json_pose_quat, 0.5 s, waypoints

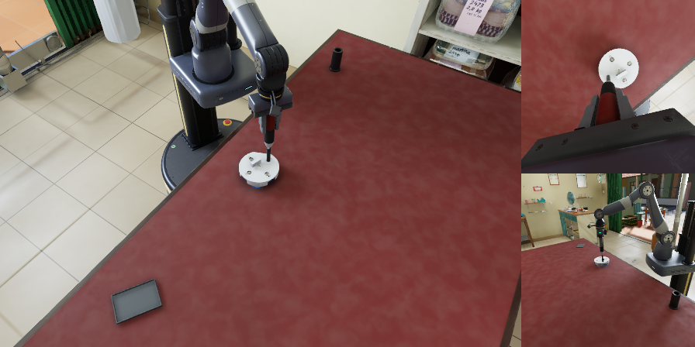R 545 -67 188, 0 0 -100, -17 -98 0, 31. Base. Camera 1190 -524 966, -52 34 -78, 55 84 0
{"arm": {"position": [0.545, -0.067, 0.188], "rotation": [0.000, 0.996, -0.087, -0.001], "gripper": 0.031}, "base": [0.000, 0.000, 0.000]}

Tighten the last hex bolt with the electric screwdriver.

{"arm": {"position": [0.545, -0.068, 0.183], "rotation": [0.001, 0.996, -0.087, -0.002], "gripper": 0.000}}
